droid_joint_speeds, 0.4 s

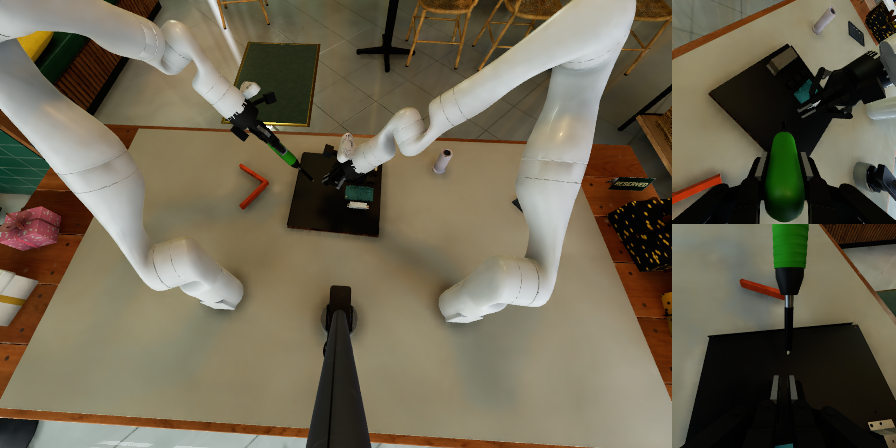R joints -5 50 -53 119 -75 -7 130, 412 52 101, 11 62 -77, 99 -17 0, 8. L joints -23 28 -23 106 -28 60 63, 444 204 204, -9 -57 -82, -67 -57 47, 31. Camera -97 3 805, 45 2 -89, 5 -100 0

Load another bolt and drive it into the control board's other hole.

[0.11, -0.12, 0.23, -0.01, -0.03, 0.22, -0.02, 0.89, 0.00, 0.00, 0.00, 0.00, 0.00, 0.00, 0.00, 0.75]
